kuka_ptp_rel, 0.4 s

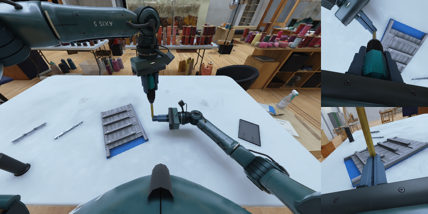R joints 34 23 -45 78 -54 56 -88, 481 31 82, 0 100 -2, 100 0 0, 2. L joints 117 16 -103 80 -64 90 -84, 481 40 260, -1 0 -100, -57 82 0, 33. Torso joints 316. Base. Head 0 42. Camera 113 0 491, 74 0 -67, 0 -100 0

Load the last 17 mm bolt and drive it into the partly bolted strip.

R: GRIP(0.1)
L: PTP_REL {A1 0.18, A2 0.00, A3 0.15, A4 -0.18, A5 0.14, A6 0.30, A7 -0.10}
L: GRIP(0.2)
